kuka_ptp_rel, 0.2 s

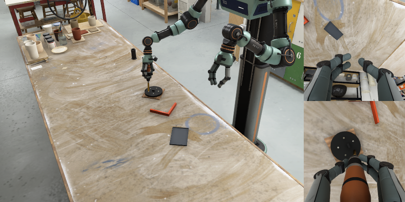R joints 18 20 56 44 -68 -43, 534 -326 122, 22 36 -91, 87 35 35, 22, tips 0 -20 146, 12 18 146, -12 19 146. L joints 11 31 120 26 -107 -67, 501 359 406, 36 10 -93, -18 98 4, 17, tips 0 18 146, 12 -16 146, -12 -16 146. Torso joints 932. Base. Camera 1248 1256 1108, -34 -75 -57, -89 45 -6

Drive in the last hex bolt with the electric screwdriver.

R: PTP_REL {A1 0.28, A2 -0.51, A3 0.68, A4 -1.95, A5 -0.95, A6 1.34}
R: GRIP(7.3)
L: PTP_REL {A1 0.00, A2 0.04, A3 -0.06, A4 0.04, A5 0.06, A6 0.00}
L: GRIP(17.1)
